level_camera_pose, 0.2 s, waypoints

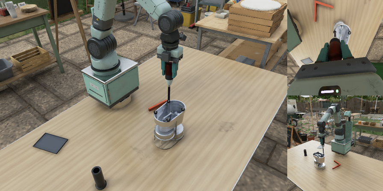R 86 500 787, 0 100 0, 85 0 -52, 37. Camera 848, -3 62 79, 100 5 0
R521625447500600500585500448037

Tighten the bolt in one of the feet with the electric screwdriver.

R521625447500600500585500448027
